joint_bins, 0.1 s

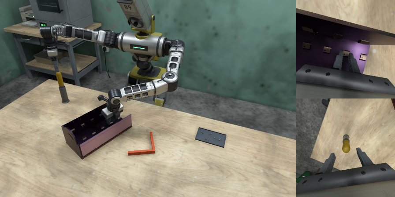R joints 128 75 -109 100 -77 106 -105, 387 -407 246, -1 0 -100, 76 65 -1, 66. L joints 78 11 -87 66 -85 76 -62, 493 -23 29, -13 -28 -95, -91 42 0, 18. Torso joints 325. Base. Camera 1281 473 824, -77 -27 -58, -33 94 1

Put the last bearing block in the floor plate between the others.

128 128 128 128 128 128 128 153 128 129 128 129 127 127 130 75 128 128 128 128
